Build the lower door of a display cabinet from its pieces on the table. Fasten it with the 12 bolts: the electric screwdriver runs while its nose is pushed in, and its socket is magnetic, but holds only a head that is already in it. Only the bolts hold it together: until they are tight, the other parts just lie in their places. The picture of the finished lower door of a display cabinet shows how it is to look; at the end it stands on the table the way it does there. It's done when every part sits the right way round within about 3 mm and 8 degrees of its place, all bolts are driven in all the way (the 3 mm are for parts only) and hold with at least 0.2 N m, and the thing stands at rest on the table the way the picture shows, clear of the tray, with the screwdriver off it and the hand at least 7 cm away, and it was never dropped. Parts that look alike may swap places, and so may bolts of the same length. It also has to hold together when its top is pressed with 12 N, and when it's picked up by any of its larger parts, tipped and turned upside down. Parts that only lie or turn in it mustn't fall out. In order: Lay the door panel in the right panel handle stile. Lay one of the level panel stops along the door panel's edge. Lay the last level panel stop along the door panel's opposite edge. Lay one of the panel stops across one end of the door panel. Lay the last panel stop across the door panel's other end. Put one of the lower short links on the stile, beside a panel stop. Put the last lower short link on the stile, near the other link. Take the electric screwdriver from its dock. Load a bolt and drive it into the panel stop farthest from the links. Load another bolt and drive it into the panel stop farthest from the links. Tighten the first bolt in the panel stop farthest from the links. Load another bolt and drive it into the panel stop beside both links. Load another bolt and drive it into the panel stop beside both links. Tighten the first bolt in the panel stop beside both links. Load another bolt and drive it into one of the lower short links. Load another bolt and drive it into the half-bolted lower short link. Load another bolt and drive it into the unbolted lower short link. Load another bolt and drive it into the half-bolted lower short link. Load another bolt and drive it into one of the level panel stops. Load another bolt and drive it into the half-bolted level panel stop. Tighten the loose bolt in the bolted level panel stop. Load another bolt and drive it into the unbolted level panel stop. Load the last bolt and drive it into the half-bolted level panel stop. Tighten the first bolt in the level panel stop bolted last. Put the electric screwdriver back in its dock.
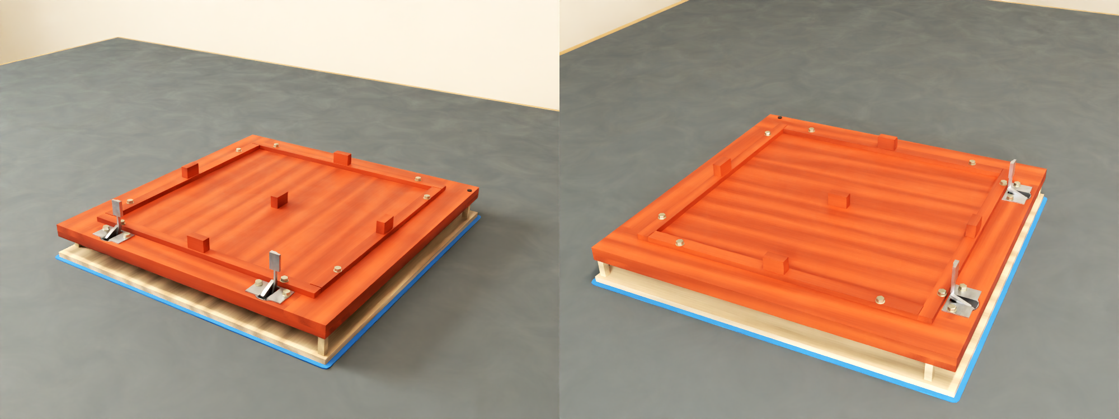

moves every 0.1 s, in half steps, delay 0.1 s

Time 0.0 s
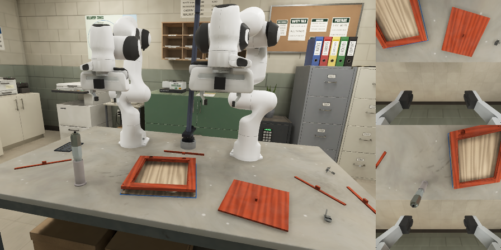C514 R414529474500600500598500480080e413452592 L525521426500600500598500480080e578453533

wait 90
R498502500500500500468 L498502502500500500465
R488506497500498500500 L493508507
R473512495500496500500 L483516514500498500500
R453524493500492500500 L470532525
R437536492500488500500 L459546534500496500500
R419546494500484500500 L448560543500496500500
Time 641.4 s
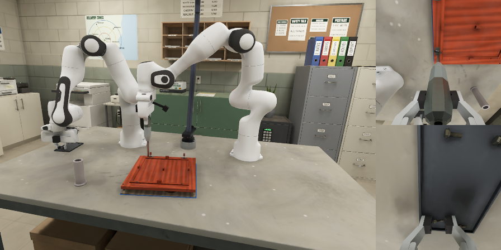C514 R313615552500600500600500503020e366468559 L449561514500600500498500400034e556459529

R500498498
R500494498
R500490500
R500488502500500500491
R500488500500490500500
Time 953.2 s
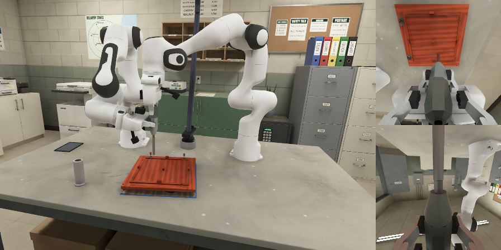C514 R466550473598518498502500600034e409455557 L464539473498600500498500400056e566456529

L500464500
L504454498
L509446493500496500500
R498498496 L522450484500492500500
R489494491500504502500 L539460472500486500500
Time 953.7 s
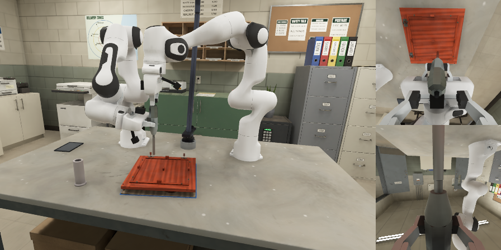C514 R466550473598518498502500600034e409455557 L465528472498600500500500400056e567455533

R474488480500508502500 L559472462502480498500
R455482470500514500500 L578484452502474498500
R436476460500518500500 L588494451500470500500
R421472456500522500500 L594500454500468500500
R409470457500526500500 L597504460500468498500
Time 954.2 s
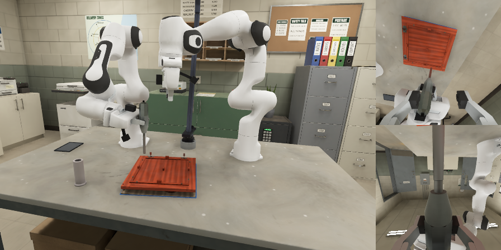C514 R455546466597518487513500599034e408455559 L484523461498600500522501402056e571453541

R404472461500526500500 L599510462500468498500
R400474466500526500500 L599514466500468500500
R399480472498526500500 L602516470500468500500
R396482480498526500500 L602518476500470498500
R396484484500526500500 L602520478500470498500
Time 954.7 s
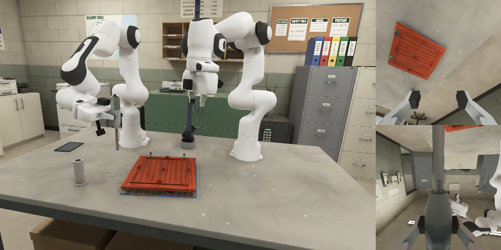C514 R429540456592518464537500593034e405454563 L510526452498600500549501413056e575452551

R394490488500528500500 L602520480502468498500e501502528
R395498494500526500500 L603520482502468498500
R396504500500526500500 L603522486500468498500
R402514506498524500500 L603524490500468500500
R414522509498522498500 L604524492500468500500
